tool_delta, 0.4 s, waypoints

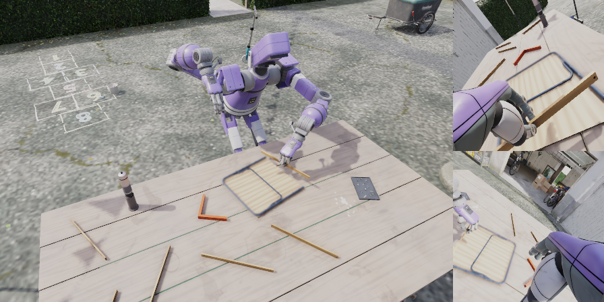R -53 682 1144, 0 100 0, 42 0 -91, 96, tips 15 -12 123, 21 106 124, 4 106 125, -13 107 122. L 287 979 1067, 0 100 1, 73 -1 69, 0, tips 17 -42 122, 24 -58 125, 6 -57 125, -11 -43 56. Base. Camera 1063, -1 64 76, 100 1 0

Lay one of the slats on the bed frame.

R500500500500500500500 L501476522501499517499t500489496i499506498m500506498r500499499
